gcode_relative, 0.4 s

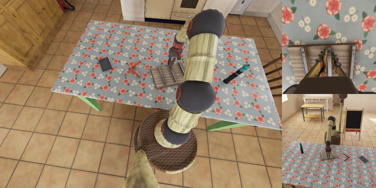R 571 -295 818, 1 0 -100, -9 -100 0, 13. Base. Camera 34 169 1623, 38 -13 -92, -31 -95 0

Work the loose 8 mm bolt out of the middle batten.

G91 G1 X0.3 Y0.3 Z4.4 A0.0 B0.0 C0.0 S12.9
